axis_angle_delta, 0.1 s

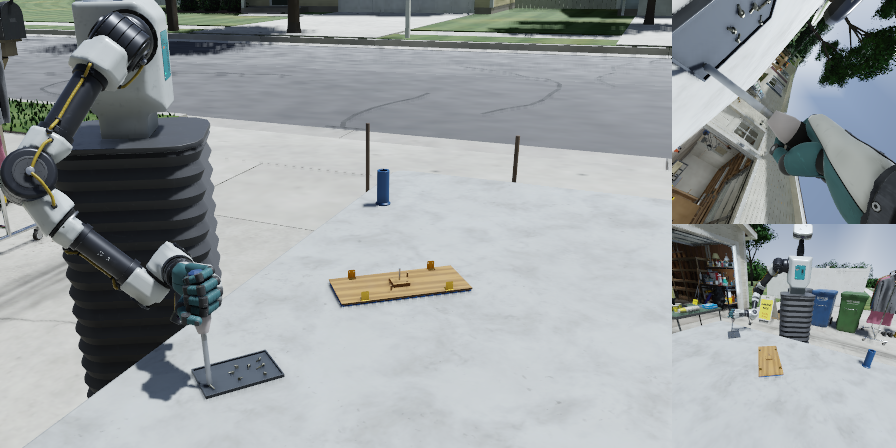R 160 -613 164, -24 -97 10, 97 -24 -1, 0, tips 36 63 103, 20 36 70, 6 34 70, -9 31 64, -22 30 62. Base. Camera 341 -1617 692, 7 93 -35, 100 -8 -1

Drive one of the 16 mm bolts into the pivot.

position: -0.4 0.5 0.0; rotation: 0.07 -0.01 -1.00 8.0; thumb: -0.1 0.2 -0.1; index: 0.0 1.0 -1.4; middle: -0.1 1.1 -0.8; ring: -0.1 1.2 -1.0; little: 0.0 0.9 -1.6
base: 0.0 0.0 0.0
